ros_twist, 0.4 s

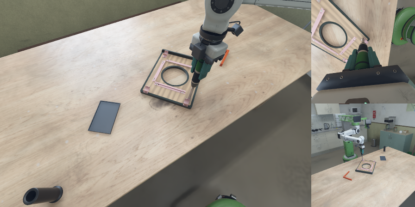R 716 -150 191, -5 4 -100, -100 -3 5, 31. Base. Head -31 59. Camera 500 160 552, 44 -27 -86, -52 -85 0

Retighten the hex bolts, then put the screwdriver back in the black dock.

twist: {linear: {x: 0.000, y: 0.001, z: -0.013}, angular: {x: 0.00, y: 0.00, z: 0.00}}
gripper: {position: 0.000}
cmd_vel: {linear: {x: 0.000, y: 0.000}, angular: {z: 0.000}}
head: {pan: 0.00, tilt: 0.00}
